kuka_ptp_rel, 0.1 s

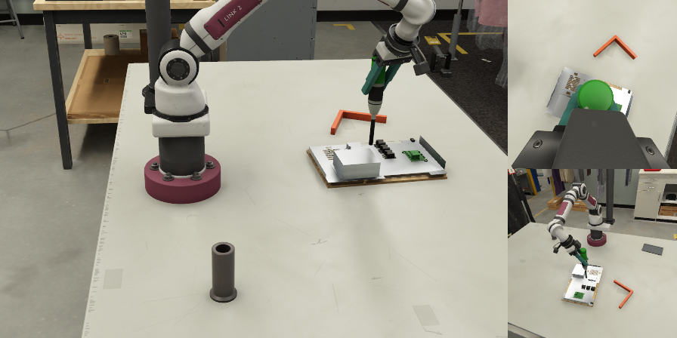R joints 3 42 74 0 93 -150, 447 90 950, -16 47 -87, 94 34 0, 33. Camera 1 -1324 1496, 11 88 -47, 99 -11 2

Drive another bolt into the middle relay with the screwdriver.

PTP_REL {A1 0.17, A2 -3.72, A3 6.65, A4 2.99, A5 -5.13, A6 2.55}
GRIP(23.7)
